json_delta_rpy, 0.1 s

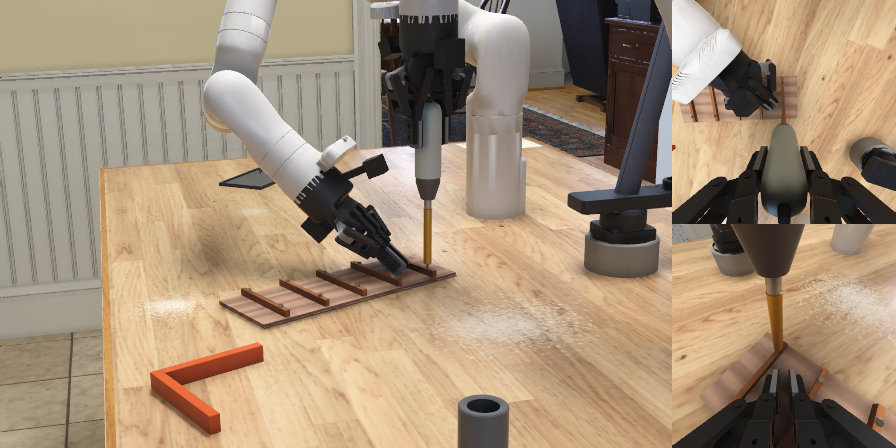R 321 -50 32, -64 37 -68, 50 87 0, 10. L 272 -28 211, 0 -1 -100, -94 -35 0, 36. Camera 678 1230 450, -21 -94 -27, -97 22 -3

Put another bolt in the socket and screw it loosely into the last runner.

{"left": {"position": {"x": -0.3, "y": -0.5, "z": 0.0}, "grip": 0.30}}
